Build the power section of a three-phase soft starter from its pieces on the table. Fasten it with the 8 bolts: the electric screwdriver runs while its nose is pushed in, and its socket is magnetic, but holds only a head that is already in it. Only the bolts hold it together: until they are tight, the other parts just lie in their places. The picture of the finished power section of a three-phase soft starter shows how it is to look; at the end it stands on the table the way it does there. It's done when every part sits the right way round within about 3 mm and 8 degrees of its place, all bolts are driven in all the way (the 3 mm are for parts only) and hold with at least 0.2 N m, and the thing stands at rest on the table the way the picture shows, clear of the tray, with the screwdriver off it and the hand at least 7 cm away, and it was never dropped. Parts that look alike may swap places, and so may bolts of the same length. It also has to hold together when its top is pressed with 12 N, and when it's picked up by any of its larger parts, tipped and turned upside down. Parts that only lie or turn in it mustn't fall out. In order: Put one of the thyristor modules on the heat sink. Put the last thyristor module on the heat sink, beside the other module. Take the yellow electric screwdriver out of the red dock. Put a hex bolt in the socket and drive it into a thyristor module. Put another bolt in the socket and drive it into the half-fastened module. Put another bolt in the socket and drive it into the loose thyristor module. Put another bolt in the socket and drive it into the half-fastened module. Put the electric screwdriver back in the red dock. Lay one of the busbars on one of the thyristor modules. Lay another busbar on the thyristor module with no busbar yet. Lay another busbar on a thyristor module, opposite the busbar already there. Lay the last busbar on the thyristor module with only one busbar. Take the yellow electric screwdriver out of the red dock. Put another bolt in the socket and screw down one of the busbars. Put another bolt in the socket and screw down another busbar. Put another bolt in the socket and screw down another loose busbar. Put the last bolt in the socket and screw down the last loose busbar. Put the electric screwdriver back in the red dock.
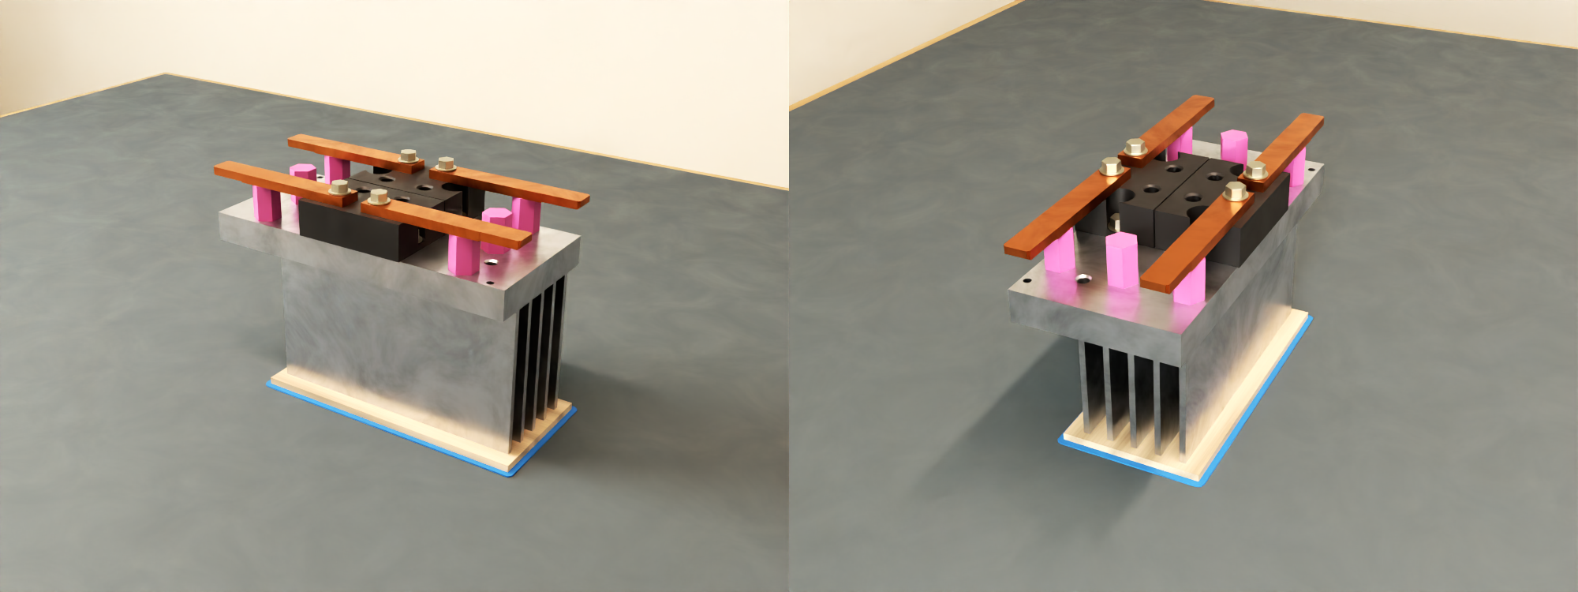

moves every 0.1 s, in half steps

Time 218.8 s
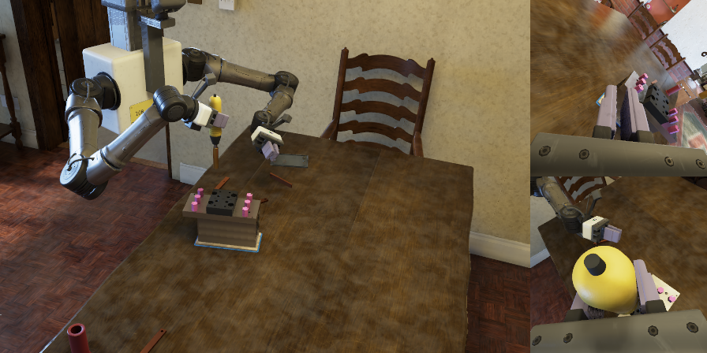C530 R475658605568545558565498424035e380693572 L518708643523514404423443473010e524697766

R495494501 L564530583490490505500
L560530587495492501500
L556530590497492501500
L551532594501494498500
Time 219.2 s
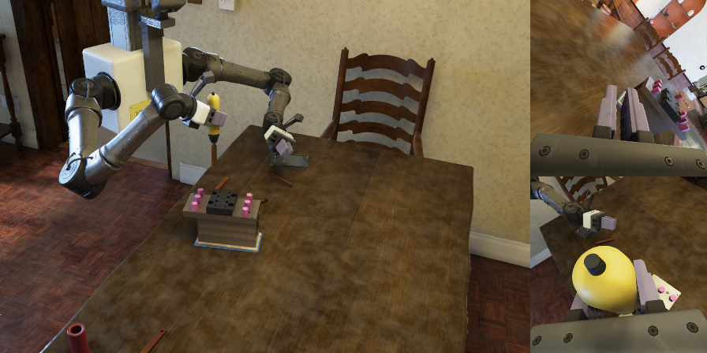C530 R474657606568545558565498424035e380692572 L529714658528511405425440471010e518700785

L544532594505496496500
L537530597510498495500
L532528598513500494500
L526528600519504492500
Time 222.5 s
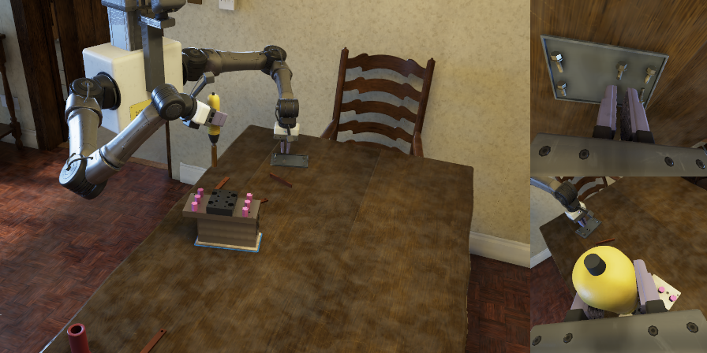C530 R474658606568545558565498424035e380692572 L530747721500600499400500504010e514681801

hold
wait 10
L500504500
L500516500
L500528500500498500500
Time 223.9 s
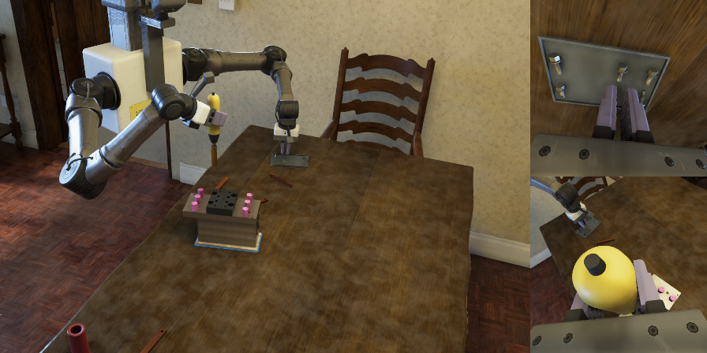C530 R474658606568545558565498424035e380692572 L530750721500600499400500504010e514682801

L500532500
L501530498498498499500
L501524498e503500495
L500520500
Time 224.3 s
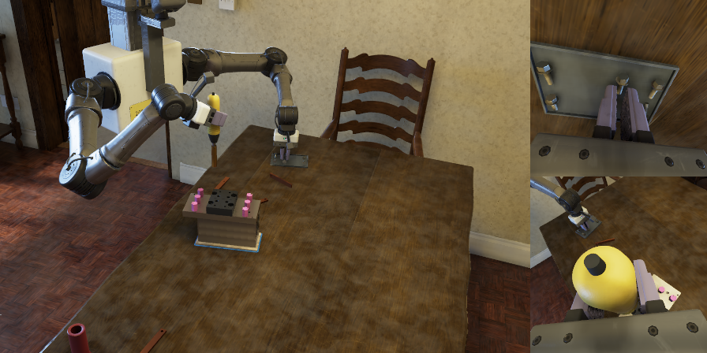C530 R474657606568545558565498424035e380692572 L530755721501600499400501503010e514683800

L500518500
L501516498
R498498499 L500508496
L500502493
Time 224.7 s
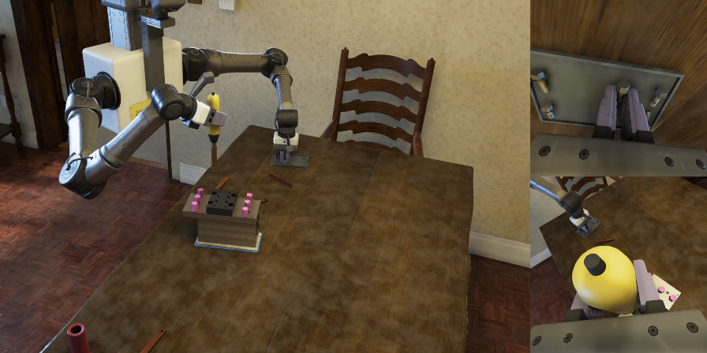C530 R474657606568545558565498424035e380692572 L531758720501600498400501503010e515684799

hold
hold
L501500498500500500490
hold
hold
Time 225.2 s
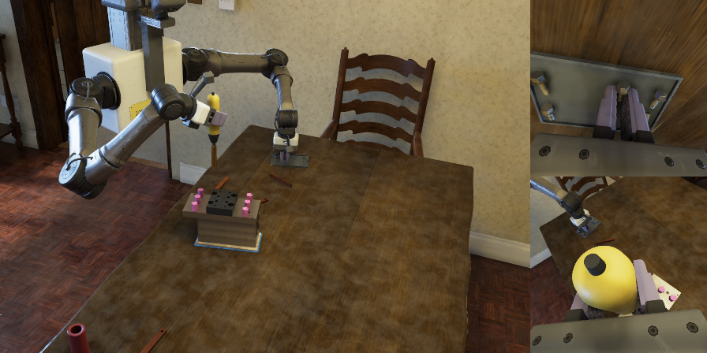C530 R474657606568545558565498424035e380692572 L530758720501600499400501503010e515684798

hold
hold
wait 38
L500498500
L500484500
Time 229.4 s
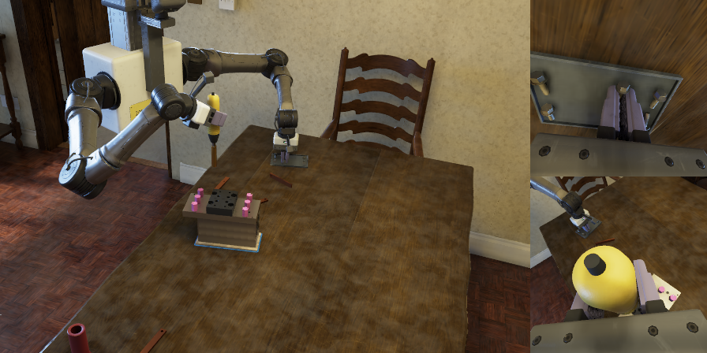C530 R474657606568545558565498424035e380692572 L530758720501600499400501503005e515684798

L501466498
L492452481493502503500
L481448458487504506500
L468452429479508508500
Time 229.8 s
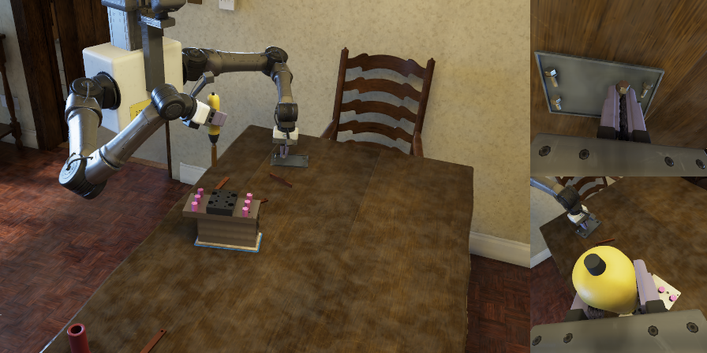C530 R474657606568545558565498424035e380692572 L529751717499600496400500504005e515682799

L459460412473510510500
L459470413472510511500
L464474425476508509500
L467476431476506509500e516502470
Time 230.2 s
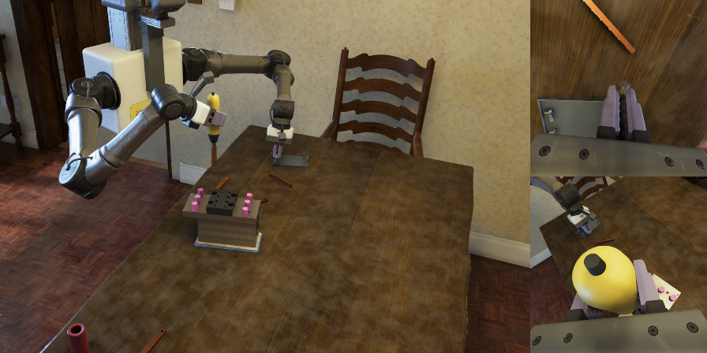C530 R474657606568545558565498424035e380692572 L521742699491597477401494511005e518684792

L467474427476508509500
L469474428476508509500
L468474429479508508500
L467478431479506508500
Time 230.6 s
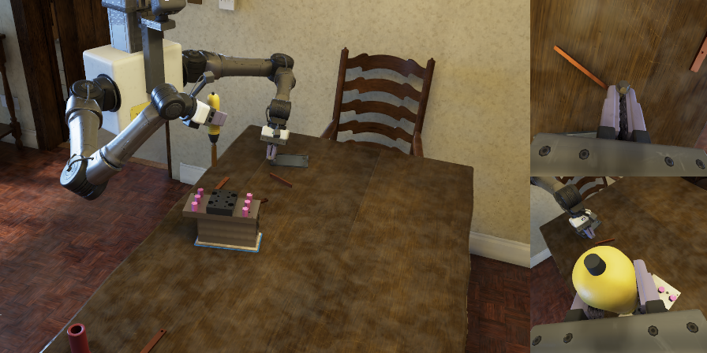C530 R474657605568545558565498424035e381693572 L514736685484591462402490518005e522685785

L465476430476508509500
L467476431476508509500
L469476432479508508500
L469476432479506508500
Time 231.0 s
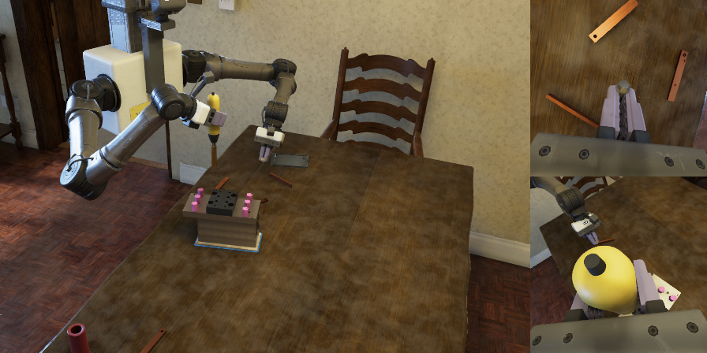C530 R474657606568545558565498424035e380693572 L507731671476583450404488525005e524688777

L465474430476506509500
L465476430476508509500
L467476431477508507500
L467474431477508507500e504512451
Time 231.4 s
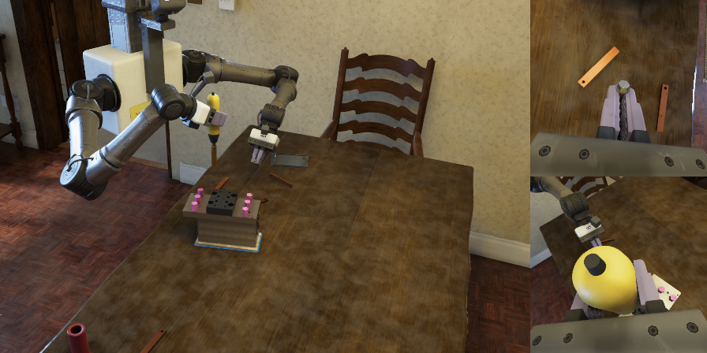C530 R474657606568545558565498424035e380693572 L500726656469573439406487532005e526692767

L466472428477508507500
L467472431477506507500
L467476434479506508500
L466474435479506508500
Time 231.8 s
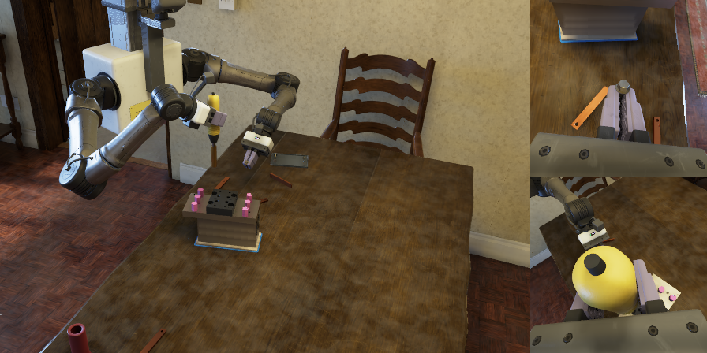C530 R474658606568545558565498424035e380693572 L493720643462560430409487539005e526695757

L467472431476508509500
L465474430476508509500
L466474433479508508500
L467474434479506508500
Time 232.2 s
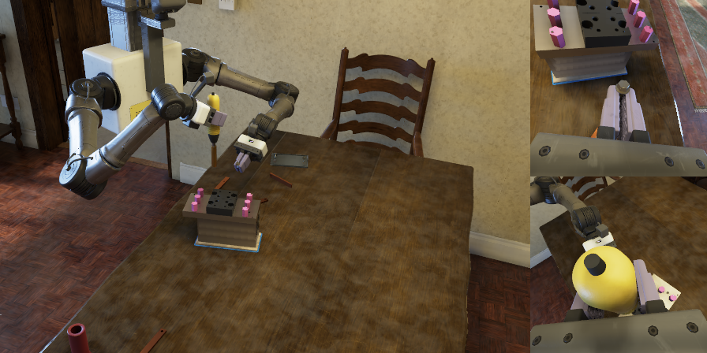C530 R474657606568545558565498424035e380693572 L485714629454546424412488546005e524700745

L467472431476508509500e485522440
L462468423473508510500
L458464414470508510500
L458470419476508509500
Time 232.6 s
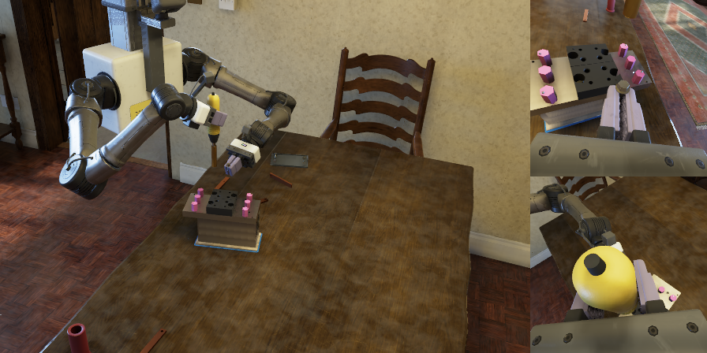C530 R474657606568545558565498424035e380692572 L478708613447529420416491553005e520706731

L462480431483506506500
L470488449
L476496462497500501500
L486498477
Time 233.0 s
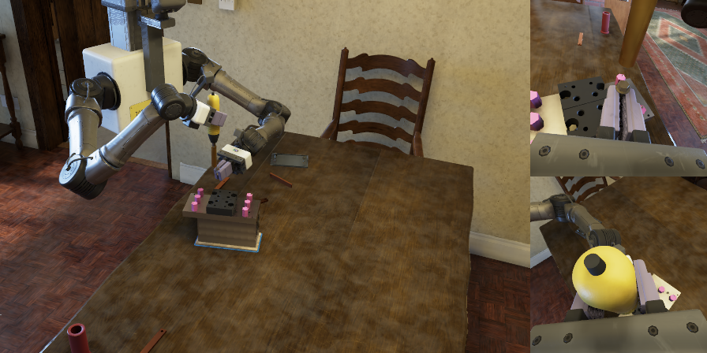C530 R474657606568545558565498424035e380692572 L472705603444521420417493556005e515709719

L495500490
hold
hold
L500500500
hold
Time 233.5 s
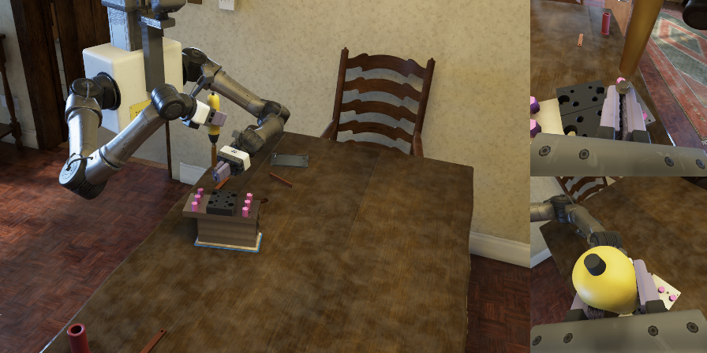C530 R474657606568545558565498424035e380692572 L470705601444521420417493556005e514709718

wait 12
L499498497
L496492495
L493488491
L495486492
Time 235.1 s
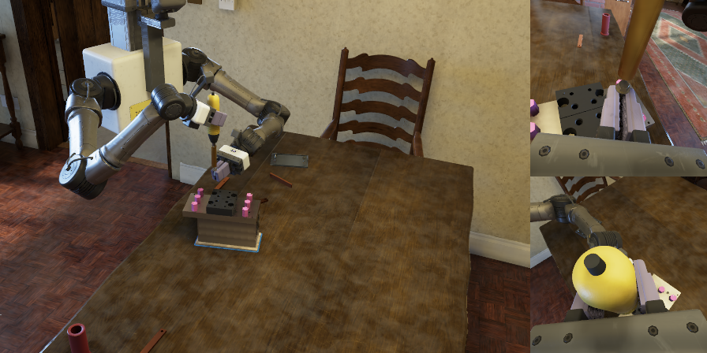C530 R474657606568545558565498424035e380692572 L470703600444521420417493556005e514708717

L498488496
hold
L500498500
hold
hold
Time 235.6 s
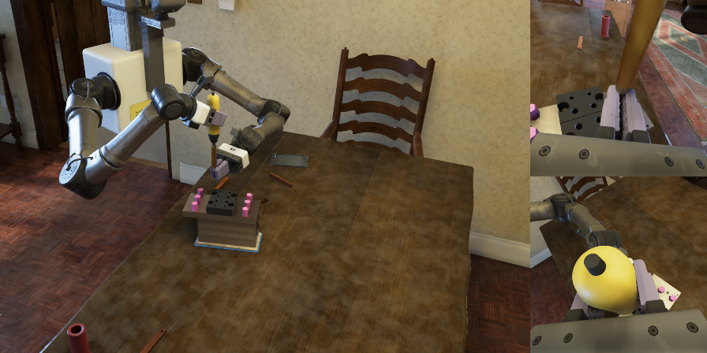C530 R474657606568545558565498424035e380692572 L469702599444521420417493556005e515707716

hold
L500498500
L500496500
L500492500
L501492498
